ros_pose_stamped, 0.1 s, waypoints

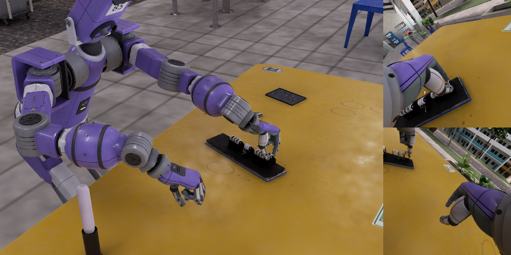R 669 -254 100, 6 13 -99, 87 49 11, 17, tips 15 24 125, 15 70 125, 6 43 74, -10 40 66. L 734 110 73, 11 4 -99, -36 -93 -8, 5, tips 16 -33 124, 15 -62 125, 7 -45 63, -10 -43 55. Base. Camera 1268 -1136 905, -49 73 -48, 84 54 -3
right_pose: {position: {x: 0.6685, y: -0.2539, z: 0.1004}, orientation: {x: -0.501, y: -0.862, z: -0.069, w: 0.008}}
right_gripper: {position: 0.0170}
right_thumb: {thumb_x: 0.0152, thumb_y: 0.0245, thumb_z: 0.1247}
right_index: {index_x: 0.0150, index_y: 0.0697, index_z: 0.1252}
right_middle: {middle_x: 0.0064, middle_y: 0.0434, middle_z: 0.0740}
right_ring: {ring_x: -0.0099, ring_y: 0.0402, ring_z: 0.0657}
left_pose: {position: {x: 0.7343, y: 0.1099, z: 0.0727}, orientation: {x: -0.981, y: 0.184, z: -0.053, w: 0.028}}
left_gripper: {position: 0.0049}
left_thumb: {thumb_x: 0.0156, thumb_y: -0.0335, thumb_z: 0.1244}
left_index: {index_x: 0.0155, index_y: -0.0618, index_z: 0.1252}
left_middle: {middle_x: 0.0068, middle_y: -0.0450, middle_z: 0.0631}
left_ring: {ring_x: -0.0100, ring_y: -0.0431, ring_z: 0.0554}
base: {forward: 0.0000, left: 0.0000, turn_left: 0.000}

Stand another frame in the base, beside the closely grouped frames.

right_pose: {position: {x: 0.6684, y: -0.2543, z: 0.1001}, orientation: {x: -0.501, y: -0.863, z: -0.069, w: 0.007}}
right_gripper: {position: 0.0166}
right_thumb: {thumb_x: 0.0154, thumb_y: 0.0247, thumb_z: 0.1247}
right_index: {index_x: 0.0148, index_y: 0.0692, index_z: 0.1260}
right_middle: {middle_x: 0.0064, middle_y: 0.0435, middle_z: 0.0739}
right_ring: {ring_x: -0.0099, ring_y: 0.0407, ring_z: 0.0649}
left_pose: {position: {x: 0.7345, y: 0.1105, z: 0.0698}, orientation: {x: -0.981, y: 0.184, z: -0.054, w: 0.029}}
left_gripper: {position: 0.0000}
left_thumb: {thumb_x: 0.0173, thumb_y: -0.0414, thumb_z: 0.1222}
left_index: {index_x: 0.0166, index_y: -0.0542, index_z: 0.1229}
left_middle: {middle_x: 0.0068, middle_y: -0.0451, middle_z: 0.0631}
left_ring: {ring_x: -0.0100, ring_y: -0.0427, ring_z: 0.0556}
base: {forward: 0.0000, left: -0.0004, turn_left: 0.000}
